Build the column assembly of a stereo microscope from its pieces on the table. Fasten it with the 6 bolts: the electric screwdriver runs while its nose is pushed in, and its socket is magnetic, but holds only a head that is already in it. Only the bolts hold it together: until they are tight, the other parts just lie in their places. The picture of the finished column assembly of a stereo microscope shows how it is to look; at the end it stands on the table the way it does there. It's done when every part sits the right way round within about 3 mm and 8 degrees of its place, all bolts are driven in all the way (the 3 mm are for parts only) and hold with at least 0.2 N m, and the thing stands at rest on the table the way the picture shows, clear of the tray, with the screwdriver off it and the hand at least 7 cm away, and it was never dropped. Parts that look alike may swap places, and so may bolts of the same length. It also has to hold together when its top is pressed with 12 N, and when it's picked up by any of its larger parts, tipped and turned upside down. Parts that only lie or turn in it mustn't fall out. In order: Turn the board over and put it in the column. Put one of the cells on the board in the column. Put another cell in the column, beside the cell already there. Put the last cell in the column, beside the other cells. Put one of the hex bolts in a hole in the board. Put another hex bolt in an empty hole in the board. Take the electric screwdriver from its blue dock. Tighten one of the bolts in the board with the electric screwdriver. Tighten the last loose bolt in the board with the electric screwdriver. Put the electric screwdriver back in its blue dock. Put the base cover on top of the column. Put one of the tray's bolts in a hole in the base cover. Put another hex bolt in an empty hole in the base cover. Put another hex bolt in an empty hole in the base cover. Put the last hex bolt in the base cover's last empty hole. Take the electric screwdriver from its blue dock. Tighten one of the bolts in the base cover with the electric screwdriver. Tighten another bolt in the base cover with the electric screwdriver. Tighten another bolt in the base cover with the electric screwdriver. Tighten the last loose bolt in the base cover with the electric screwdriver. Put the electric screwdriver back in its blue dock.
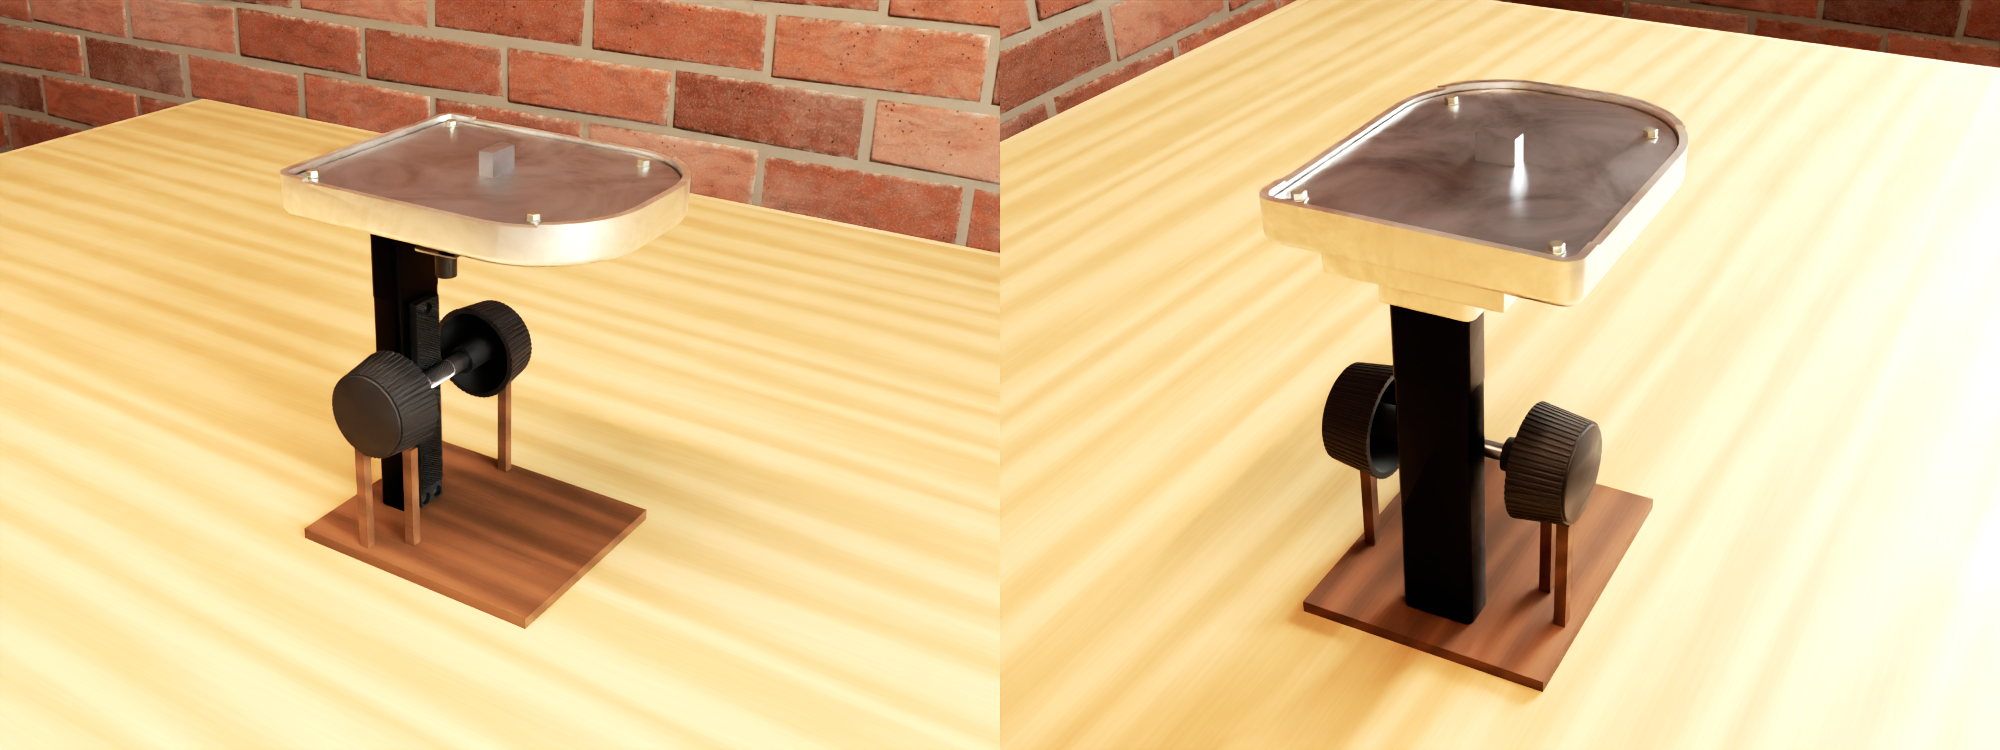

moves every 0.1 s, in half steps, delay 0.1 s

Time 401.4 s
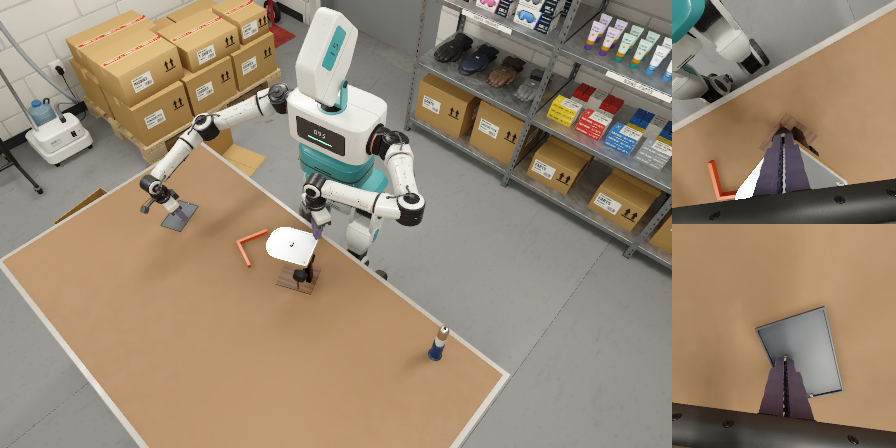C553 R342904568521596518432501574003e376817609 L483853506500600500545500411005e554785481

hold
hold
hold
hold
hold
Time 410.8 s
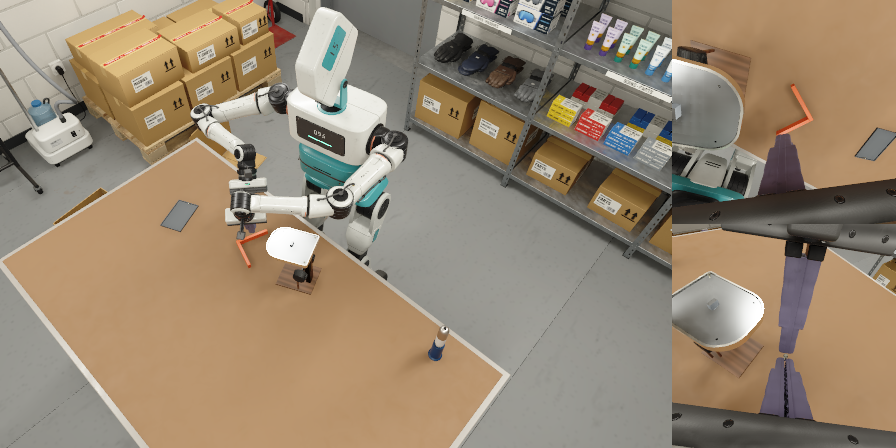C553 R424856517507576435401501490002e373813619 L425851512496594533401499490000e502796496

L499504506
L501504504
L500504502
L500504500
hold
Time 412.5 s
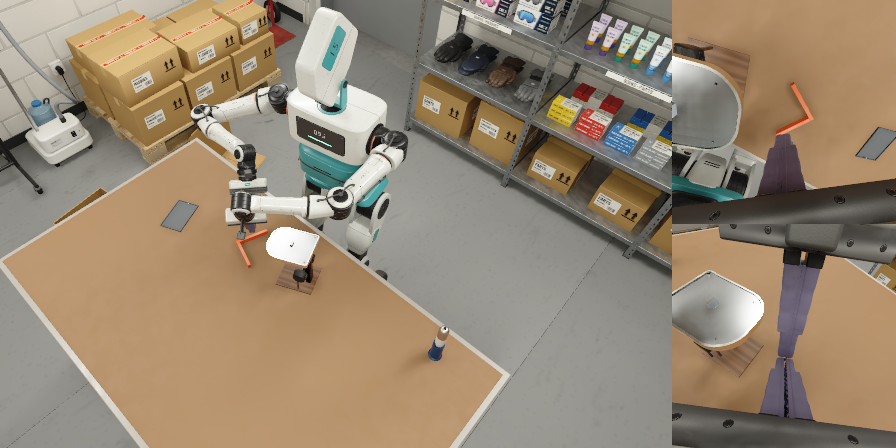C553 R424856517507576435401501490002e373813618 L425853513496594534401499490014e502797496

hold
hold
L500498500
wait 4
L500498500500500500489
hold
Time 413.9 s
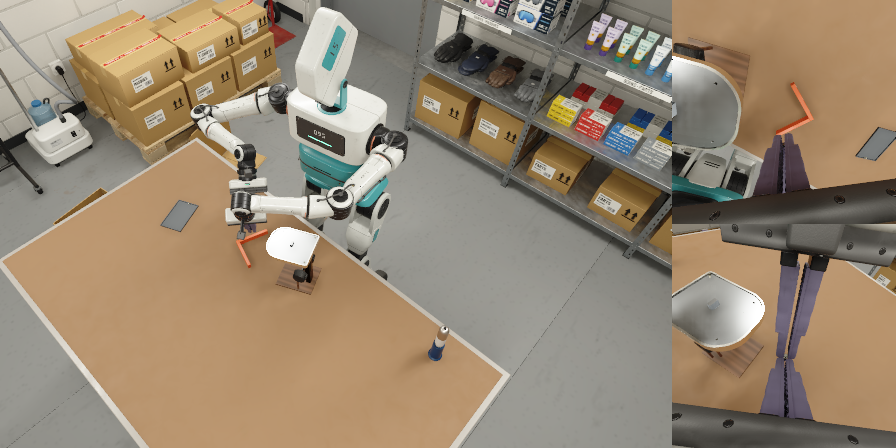C553 R424856517507576435401501490002e374813619 L425852513496594533401499490005e502797496

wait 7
R500500500500500500514
R500500500500500500510
hold
hold
hold
hold
R500500502
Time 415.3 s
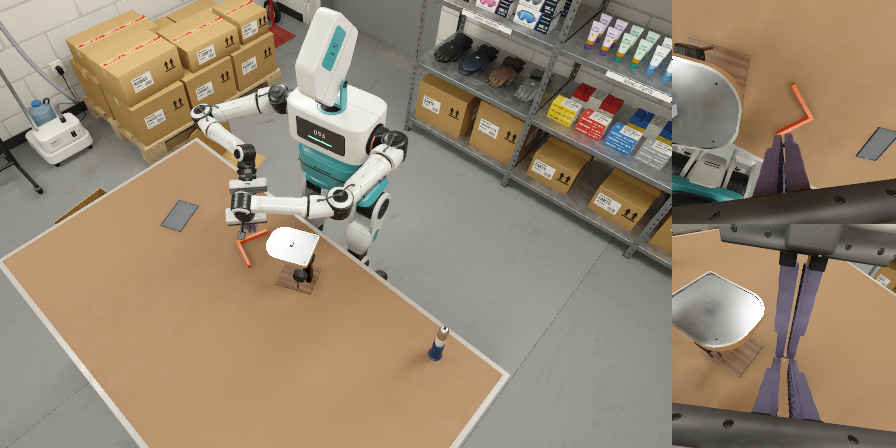C553 R424856517507576435401501490012e373813619 L425852513496594534401499490005e502797496

R499500506 L498496498
R496500515 L499492496500502500500
R492500526502502498500 L501486496498504502500
R486504537503506495524 L505482495497510505500
R471510547506512489500 L513478494495520507500
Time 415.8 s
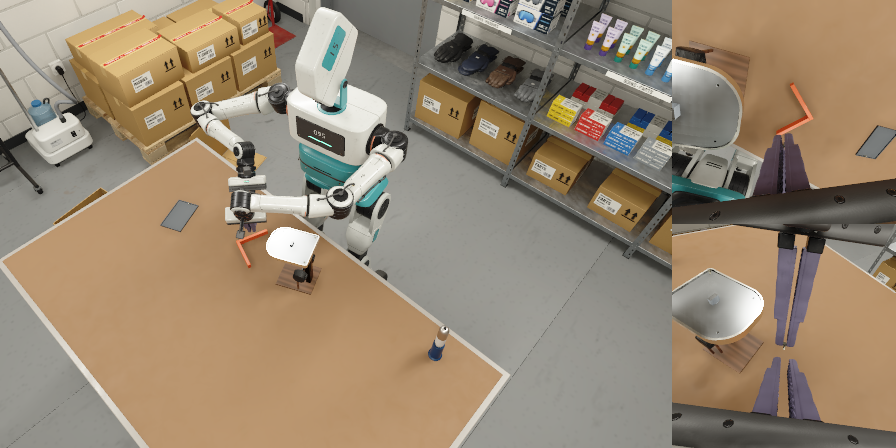C553 R423856521507576436400502491012e373813622 L425850512496594533400498492005e502796496

R456518554511518482500 L522476497493532509500
R442526558516528475500 L527476502490544512500
R434532557522536472500 L531478501486552512500
R428536558524540470500 L533478501486558512500
R426534556524542470500 L535478501486560512500
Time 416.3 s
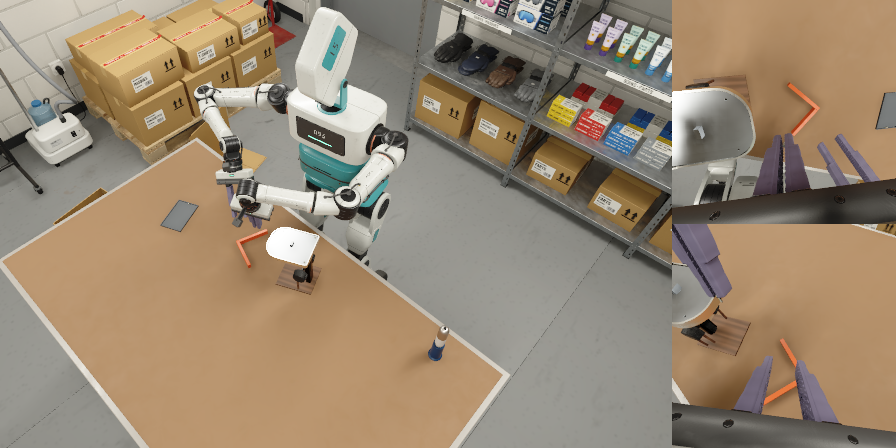C553 R407864538509584447405524522036e375806644 L433843512496597524408488536005e508792492

R424534559524544472500 L535482503485560510500
R426536558526544474500 L535486505485560508500
R424536559526544476500 L537492502485562508500
R424536559525546478500 L537500502487562506500e524490488
R425536561525546480500 L537510502486562504500
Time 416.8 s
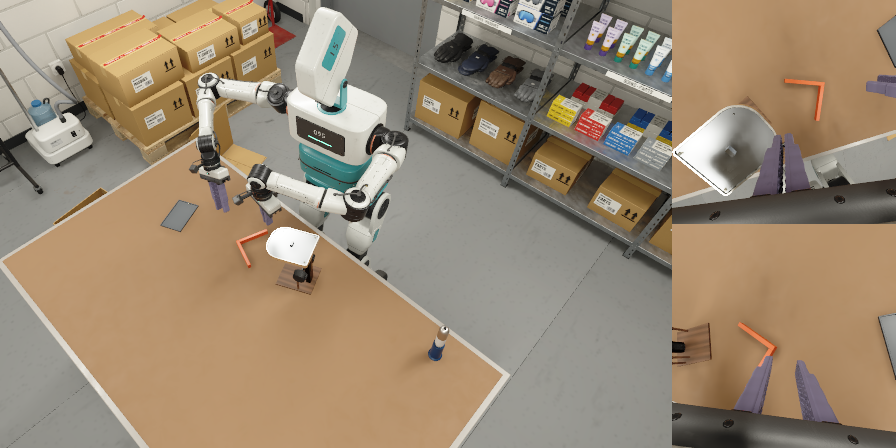C553 R386873554512592462432536564036e377802654 L442840512497599511445489583005e515789488

R425536563527546481500 L535520503486560502500
R423538565528548483500 L531526501488552500500
R423536563526548486500 L524526500492542499500
R423534563526548486500 L516524501494532499500
R425534561526550488500 L510520500496520499500
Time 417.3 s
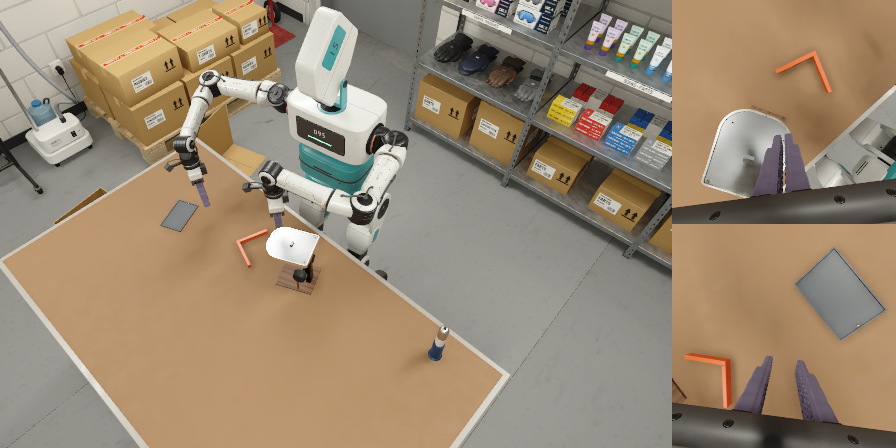C553 R366883571515597479474524594036e378802655 L450846513499600502487498599005e520791486

R424536559527548492500 L504516501
R430536554527544494500 L502510500500502500500
R444538543521538495500e492510473
R459538533516528497500
R473536521510516500500
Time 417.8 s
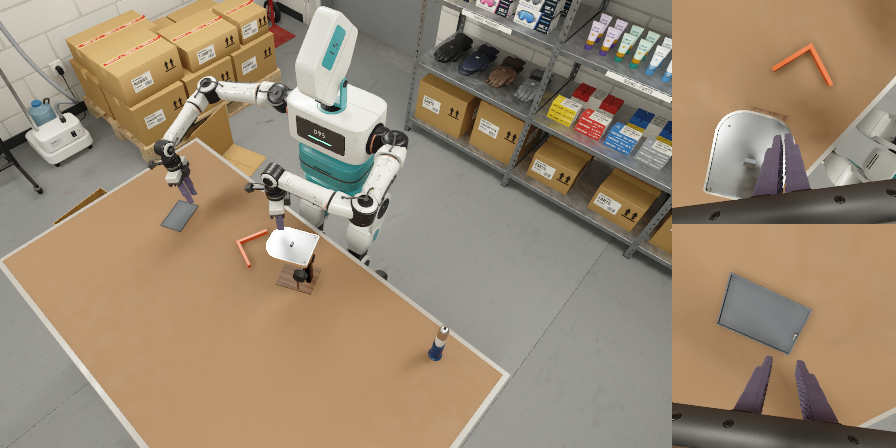C553 R349893585518598494513504599036e376805649 L451849513499600501491499600005e520792486

R486534512506508501500
R493526505502504502500
R498516500 L500500500
hold
hold
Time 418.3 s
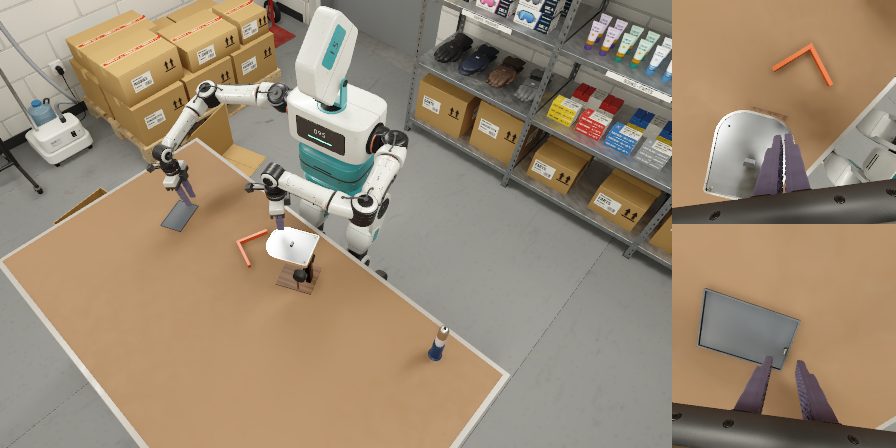C553 R347899586517598496517501599036e376808646 L451849513499600501491499600005e520792486

hold
hold
R500500500
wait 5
L500504500
L500506500
L500510500
L502510500
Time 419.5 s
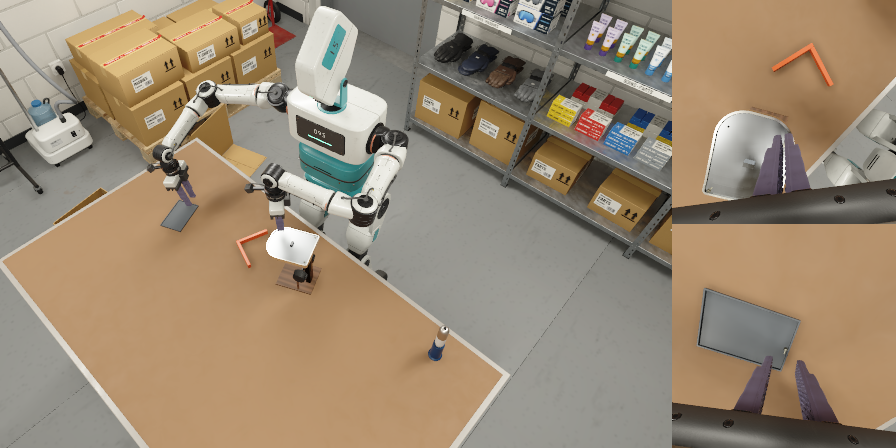C553 R347899586517598496517501599036e376807647 L450850513499600501491499600005e520793486

L502510500
L502508500
hold
L500502500
L500502502
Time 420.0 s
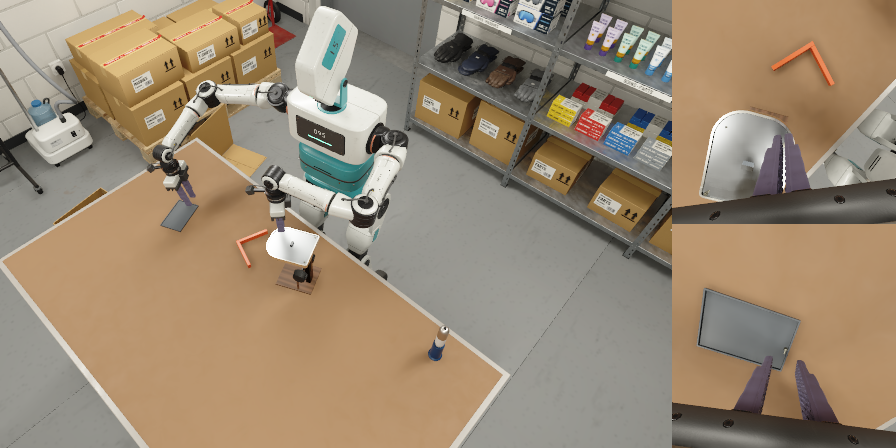C553 R347899586517598496517501599036e376807647 L451852513499600501491499600005e521793486

hold
L500502500
L498502500
L498502498
L500502498
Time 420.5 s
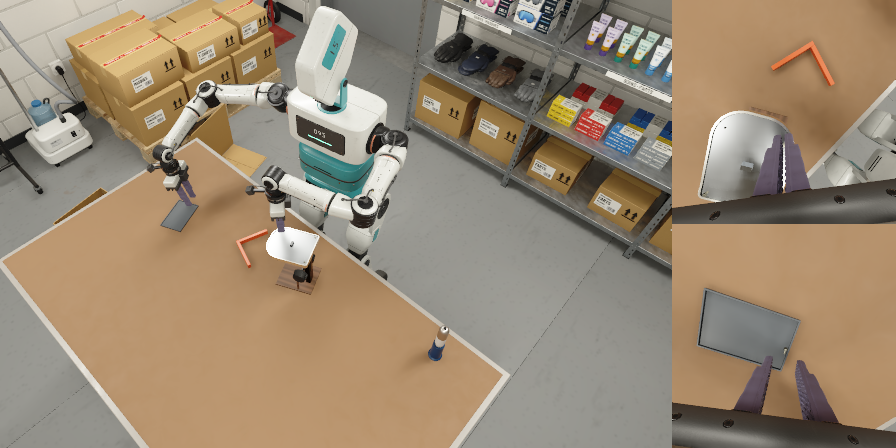C553 R347899586517598496517501599036e376807647 L451852513499600501491499600005e520794486

L502502498
L502502500
L502502500
L500502502
L500502500
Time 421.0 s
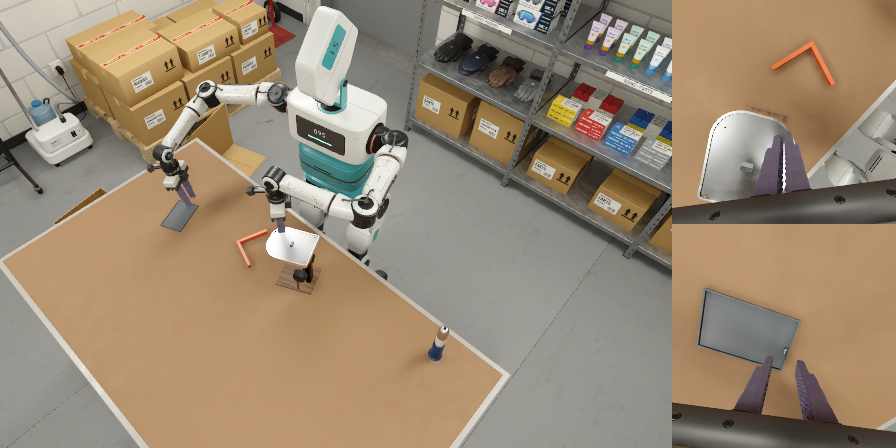C553 R347899586517598496517501599036e376807647 L451853513499600501491499600005e521794486

L500502500
hold
hold
hold
hold
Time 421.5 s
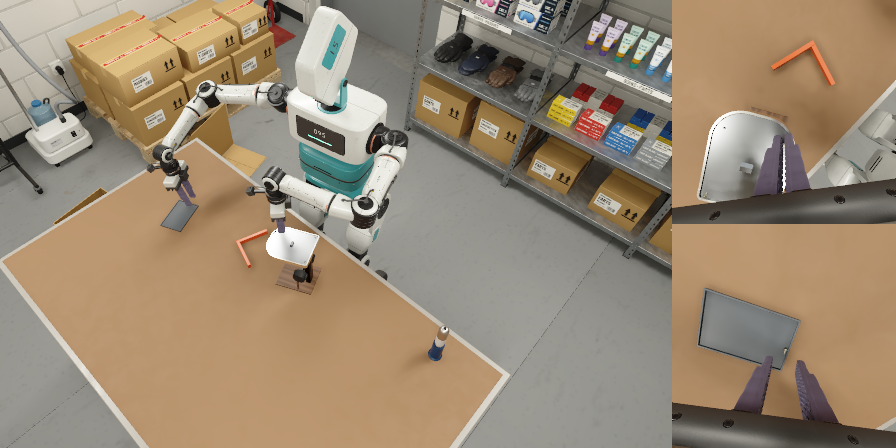C553 R347899586517598496517501599036e376807647 L451853513499600501491499600005e521794486

hold
hold
L500502502
hold
L500502500
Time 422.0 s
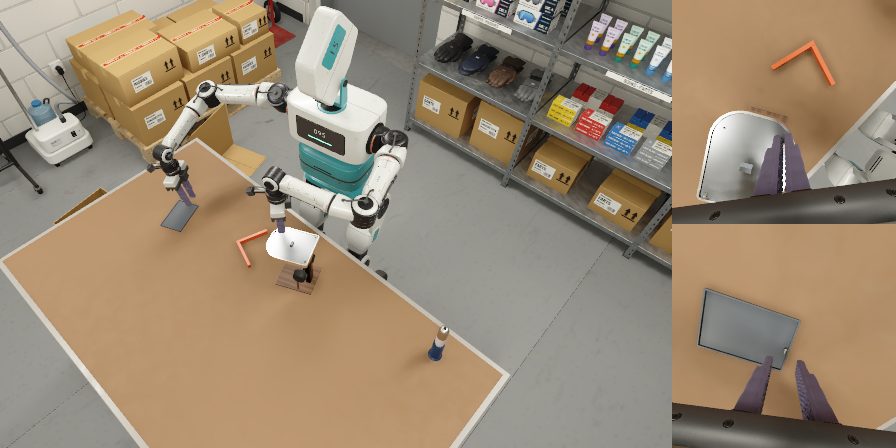C553 R347899586517598496517501599036e376807647 L451853513499600501491499600005e521794486

L500502500
L500502498
L502504500
hold
hold
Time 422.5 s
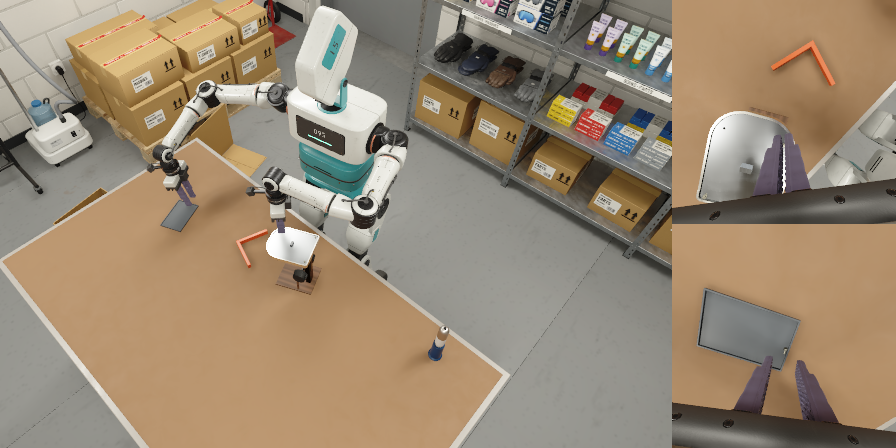C553 R347899586517598496517501599036e376807647 L451853513499600501491499600005e521794486

hold
hold
hold
hold
hold
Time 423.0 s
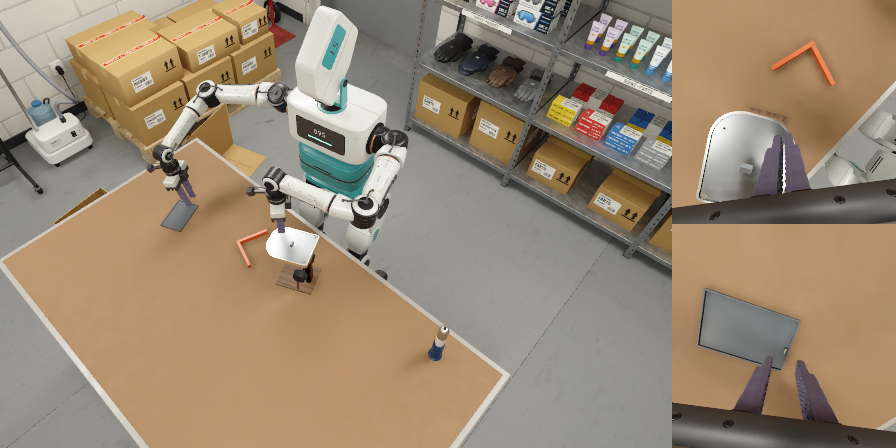C553 R347899586517598496517501599036e376807647 L451853513499600501491499600005e521794486

hold
hold
hold
hold
hold
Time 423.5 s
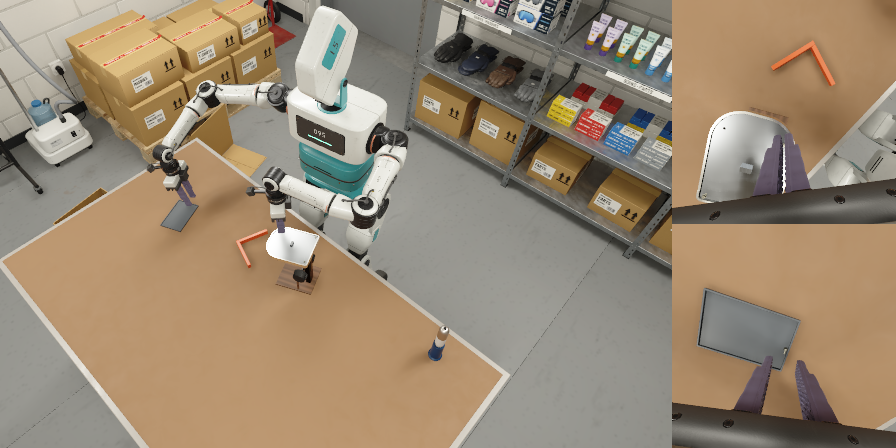C553 R347899586517598496517501599036e376807647 L451853513499600501491499600005e521794486

hold
hold
hold
hold
hold
